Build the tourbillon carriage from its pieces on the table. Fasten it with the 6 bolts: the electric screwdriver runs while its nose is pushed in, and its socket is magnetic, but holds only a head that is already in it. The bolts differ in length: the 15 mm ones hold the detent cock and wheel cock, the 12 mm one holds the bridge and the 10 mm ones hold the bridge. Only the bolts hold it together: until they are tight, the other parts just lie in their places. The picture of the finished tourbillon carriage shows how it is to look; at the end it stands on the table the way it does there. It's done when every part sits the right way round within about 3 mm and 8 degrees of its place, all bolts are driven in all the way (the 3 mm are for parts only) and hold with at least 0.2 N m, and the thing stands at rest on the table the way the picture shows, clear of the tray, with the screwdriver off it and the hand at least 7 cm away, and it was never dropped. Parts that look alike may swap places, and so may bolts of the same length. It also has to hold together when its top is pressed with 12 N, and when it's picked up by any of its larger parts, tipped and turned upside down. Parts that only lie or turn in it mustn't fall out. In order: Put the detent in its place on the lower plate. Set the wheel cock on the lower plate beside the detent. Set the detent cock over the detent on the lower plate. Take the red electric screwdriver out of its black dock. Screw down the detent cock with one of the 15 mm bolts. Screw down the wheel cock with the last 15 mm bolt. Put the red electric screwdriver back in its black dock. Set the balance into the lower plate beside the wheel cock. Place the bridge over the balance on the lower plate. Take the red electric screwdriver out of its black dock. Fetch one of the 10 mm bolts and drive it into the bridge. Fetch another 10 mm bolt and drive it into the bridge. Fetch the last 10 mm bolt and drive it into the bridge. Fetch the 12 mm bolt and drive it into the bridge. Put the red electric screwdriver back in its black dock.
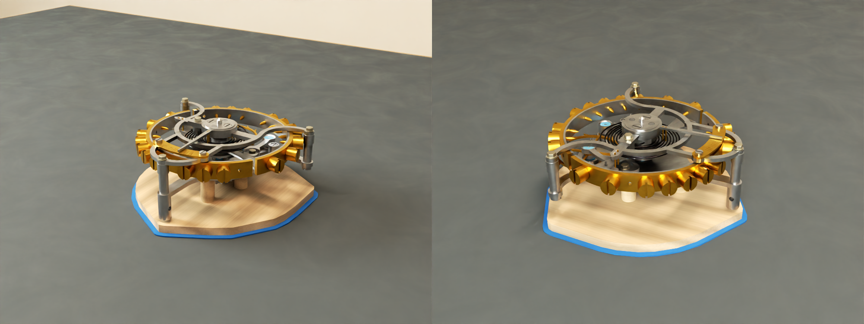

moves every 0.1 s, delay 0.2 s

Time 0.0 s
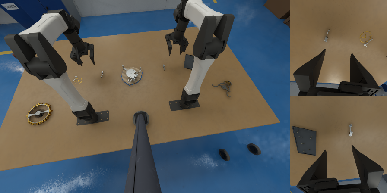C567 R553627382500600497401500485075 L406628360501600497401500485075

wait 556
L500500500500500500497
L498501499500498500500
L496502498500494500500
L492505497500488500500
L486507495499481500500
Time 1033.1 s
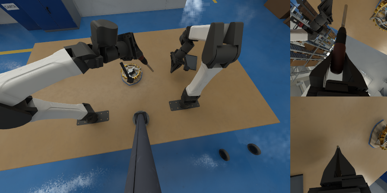C567 R543640353458588477410458506001 L493593347558543569419543540034

R469491492476532500500
R470493493475531500500
R472494494474531499500
R474495495473530499500
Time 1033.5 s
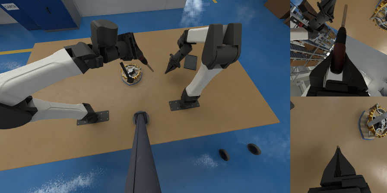C567 R532637350447580472421465551001 L493593347558543569419543540034

R475495497472529499500
R477496499472528498500
R479496499473525498500
R482496499476522498500
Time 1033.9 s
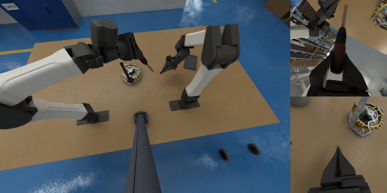C567 R523635348437571468446489583001 L493593347558543569419543540034

R485495499481517498500
R489493499487512499500
R492493500
R495494500497503500500
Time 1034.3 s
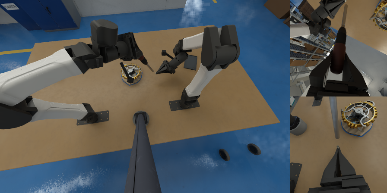C567 R518634348431564466468514594001 L493593347558543569419543540034

hold
hold
hold
hold
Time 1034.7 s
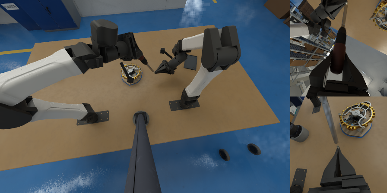C567 R516632348430563466472519594001 L493593347558543569419543540034

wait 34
R498497500
R498496501
R498495500 L507472506
R497494500
R496493500
R496493501
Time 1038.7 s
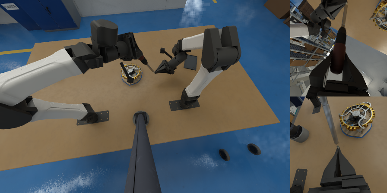C567 R516632348430563466472519594001 L493593347558543569419543540034

R497494500
R497494500
hold
hold
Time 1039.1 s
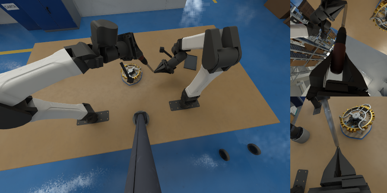C567 R515630347430563466472519594001 L493593347558543569419543540034

R498495501500500502500 L507475505506500492500
R497492501500501503500 L507479504505500493500
R496491501 L508480503
R496491501500501504500
L507480504
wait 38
R496490501 L507482503
R494487501499501506500 L507488501503501495500
R492483502499502508500 L508494499501502496500
R490477502498503511500 L509501497498503497500
R487469502497503515500 L509511493495504499500
R482457503496505521500 L509527486490506503500
R482454504497505522500 L508532484489506505500
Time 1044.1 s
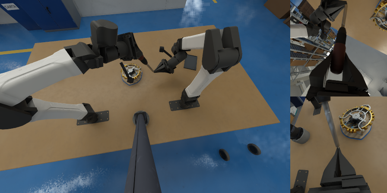C567 R515630348430562466472519594001 L493593347558544569419543541034

R488471504499503514500 L508512493495503500500
R495489503500502505500 L508492501501501495500
R498496502501501501500 L507482504504500494500
R501500501501500499500 L506476505506500493500
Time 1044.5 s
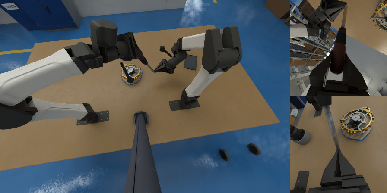C567 R514629348428561466472519594001 L493593347558543569419543540034

R501501501 L506475505507500493500
hold
R500500500
hold
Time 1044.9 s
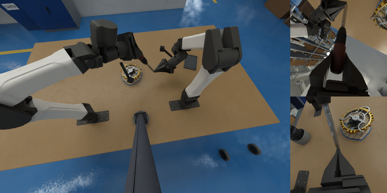C567 R515629348429562467472519594000 L492593347558543570419543540034

hold
hold
hold
hold
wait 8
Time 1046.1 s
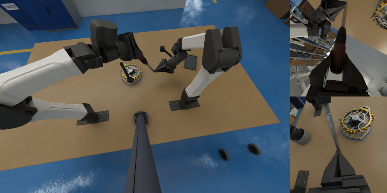C567 R515629348429562467472519594000 L492593347558543570419543540034

hold
hold
hold
hold
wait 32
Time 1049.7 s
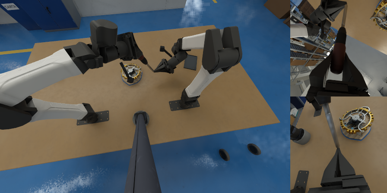C567 R515629348429562467472519594000 L492593347558543570419543540034

hold
hold
hold
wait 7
R500500500501500499518
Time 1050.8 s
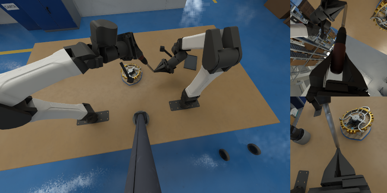C567 R515629348429562467472519594000 L492593347558543570419543540034

hold
hold
hold
R501499501
R502497502500500500500 L506472506507500492500
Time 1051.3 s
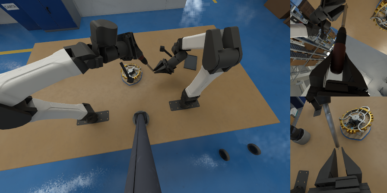C567 R515629348429562467473519594018 L492593347558543570419543540034

R502494505501499501500 L505470506
R500493511503497502500 L504468505
R494496518506494503540 L501466508508500493500
R482501526510491505540 L495464515508499497500
R470506530512488507540 L487463524509499501500
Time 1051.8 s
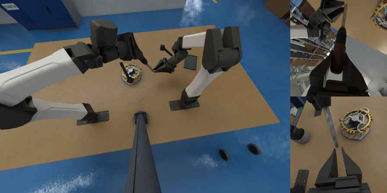C567 R515627350429562466470517594018 L492593347558544569419543540034

R461510529514486508528 L477464534508500507500
R460512525513487507500 L468467542508500512500
R466511519510490506500 L461472546506501516500
R475508513507493505500 L457477546505501517500
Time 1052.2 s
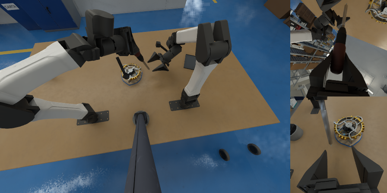C567 R505629360429561465457500590075 L485590354552549569415533541034

R485505507504496503500 L456481542504502516500
L459484536504503513500
L466487530504503510500
L476490524505502506500
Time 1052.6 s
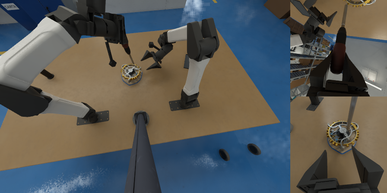C567 R497632364429561465450491586075 L469589366539563567410511543034

L488492517506502502500
L496492513507501499500
L501492510
L503492508
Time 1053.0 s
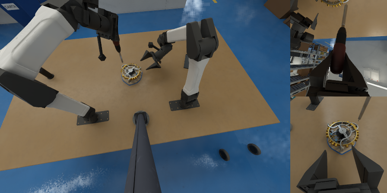C567 R497632364429561465450491586075 L460592372534569564411503545034

hold
hold
hold
hold
